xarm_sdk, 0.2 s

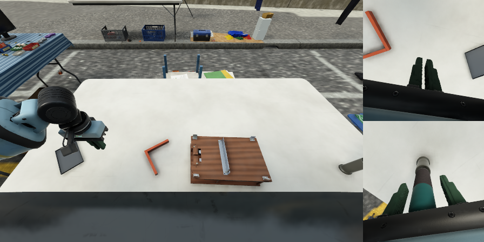R 352 -762 163, -1 1 -100, 50 87 0, 62. L 378 300 182, 0 0 -100, 0 100 0, 7. Base. Camera 152 0 615, 62 0 -78, 0 -100 0
right.set_servo_cartesian([351.9, -761.7, 162.9, 179.9, -0.9, 150.3])
right.set_gripper_position(477)
left.set_servo_cartesian([377.8, 300.1, 182.4, -180.0, -0.3, 179.8])
left.set_gripper_position(53)
base.move(0.0, 0.0, 0.0)

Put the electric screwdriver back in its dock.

right.set_servo_cartesian([351.8, -761.7, 173.9, 179.9, -0.8, 150.2])
left.set_servo_cartesian([377.8, 300.1, 182.6, -180.0, -0.3, 179.8])
left.set_gripper_position(65)
base.move(-0.1, 0.1, 0.0)
